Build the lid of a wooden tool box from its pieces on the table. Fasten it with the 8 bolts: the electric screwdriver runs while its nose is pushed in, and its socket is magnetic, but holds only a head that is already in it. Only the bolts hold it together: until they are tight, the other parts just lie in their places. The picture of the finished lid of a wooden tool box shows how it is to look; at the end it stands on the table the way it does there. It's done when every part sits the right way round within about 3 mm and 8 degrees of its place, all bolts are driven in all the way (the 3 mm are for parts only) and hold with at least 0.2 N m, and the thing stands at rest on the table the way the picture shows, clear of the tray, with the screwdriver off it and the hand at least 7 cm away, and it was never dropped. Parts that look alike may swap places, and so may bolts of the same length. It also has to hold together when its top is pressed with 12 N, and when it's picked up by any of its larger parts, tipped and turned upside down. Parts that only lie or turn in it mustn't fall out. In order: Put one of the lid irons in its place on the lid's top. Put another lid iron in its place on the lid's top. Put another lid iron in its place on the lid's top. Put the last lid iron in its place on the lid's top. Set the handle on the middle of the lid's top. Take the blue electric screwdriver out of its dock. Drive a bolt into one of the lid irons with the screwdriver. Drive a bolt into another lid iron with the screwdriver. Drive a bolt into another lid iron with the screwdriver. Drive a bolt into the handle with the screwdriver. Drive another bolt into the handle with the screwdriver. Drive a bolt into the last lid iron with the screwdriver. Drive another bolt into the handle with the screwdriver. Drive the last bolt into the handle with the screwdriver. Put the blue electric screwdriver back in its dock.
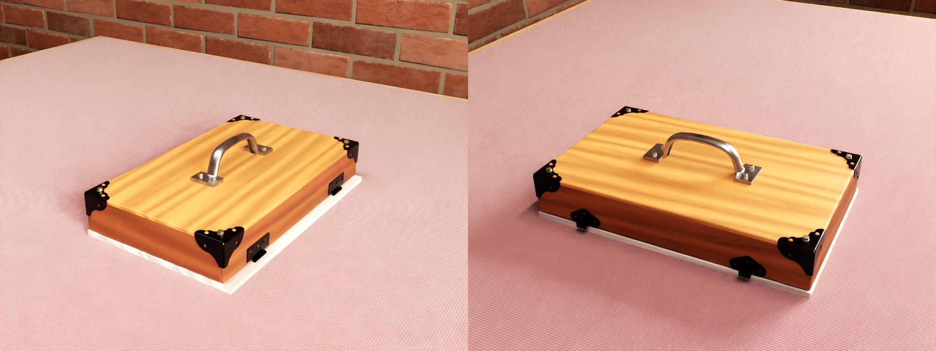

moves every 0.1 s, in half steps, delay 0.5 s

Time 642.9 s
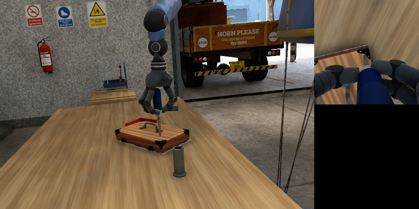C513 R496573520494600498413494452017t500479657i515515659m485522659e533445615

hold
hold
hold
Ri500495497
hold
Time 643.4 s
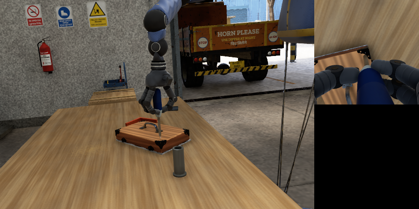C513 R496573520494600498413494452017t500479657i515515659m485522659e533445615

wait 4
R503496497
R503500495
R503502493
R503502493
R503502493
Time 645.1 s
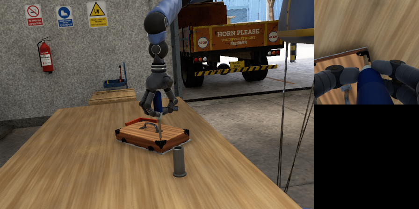C513 R496575518494600498413494452017t500479657i515515659m485522659e534447614

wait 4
R502496500
hold
R502498500
hold
hold
R501496498
R503498497
hold
hold
R502496501
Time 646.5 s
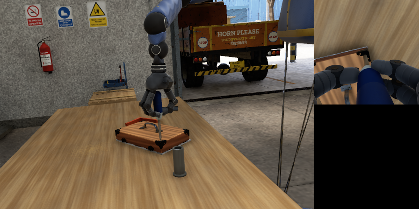C513 R496575519494600498413494452017t500479657i515515659m485522659e534447614

hold
hold
R502498500
R500498500
R500498498
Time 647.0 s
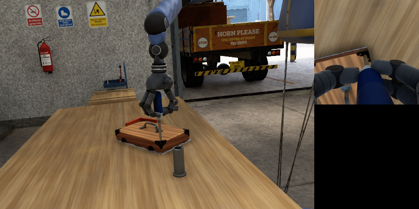C513 R496576519494600498413494452017t500479657i515515659m485522659e534447614

hold
R501498496
R501496496
R503496495
hold
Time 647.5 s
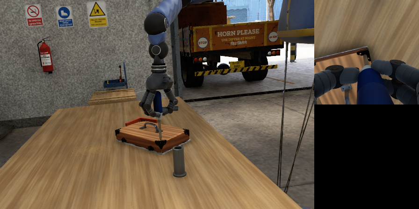C513 R496576519494600498413494452017t500479657i515515659m485522659e534447614

R506498499
R506496501
R504496501
R502496501
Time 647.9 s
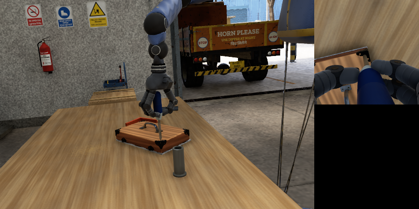C513 R496576518494600498413494452017t500479657i515516659m485522659e534448614

R500496502
hold
R498498500
R498498499
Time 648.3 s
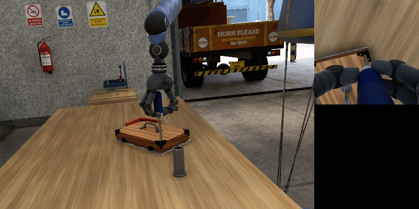C513 R496576519494600498413494452017t500479657i515516659m485522659e534448614

R499496496
R501496494
R503498495
R506498499
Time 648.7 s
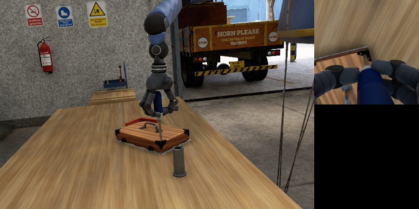C513 R496576519494600498413494452017t500480657i515516659m485522659e534448615

hold
hold
hold
hold
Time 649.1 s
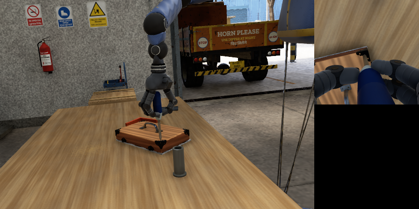C513 R496576519494600498413494452017t500480657i515516659m485522659e534448614

hold
hold
hold
R501498498
hold
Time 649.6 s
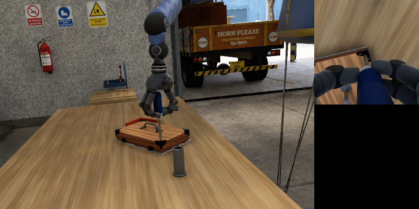C513 R496576519494600498413494452017t500479657i515516659m485522659e534448614

R502500500
hold
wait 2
R503496497
hold
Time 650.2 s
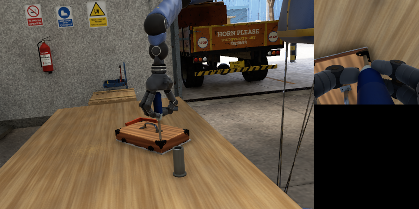C513 R496576519494600498413494452017t500480657i515516659m485522659e534448614

Re509556510
hold
R502502501
hold
R503500497
R503500497
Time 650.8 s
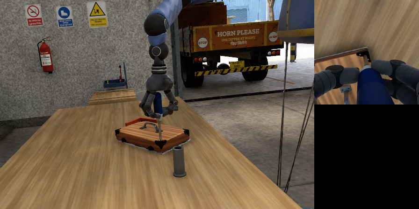C513 R496576519494600498413494452017t500480657i515516659m485522659e534448614

hold
R502498500
hold
hold
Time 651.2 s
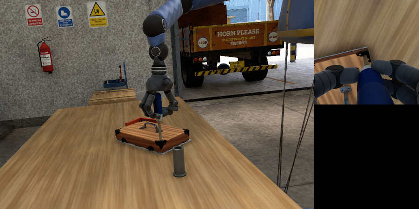C513 R496577519494600498413494452017t500480657i515516659m485522659e535455616

hold
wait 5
Ri500494497
hold
hold
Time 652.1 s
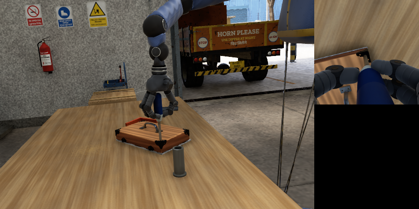C513 R496577519494600498413494452017t500480657i515516659m485522659e535456616

hold
R502500500
R502504500
hold
R501506498t500512494
R501506498
hold
R504504499
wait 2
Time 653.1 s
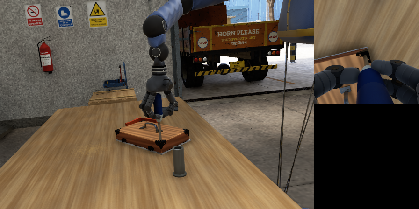C513 R496578519494600498413494452017t500480657i515515659m485522659e535456616

R502504500
hold
hold
R504504499
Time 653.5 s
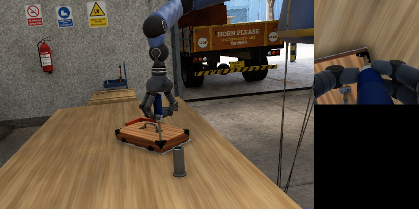C513 R496578519494600498413494452017t500479656i515515659m485522659e535456616

hold
hold
hold
hold
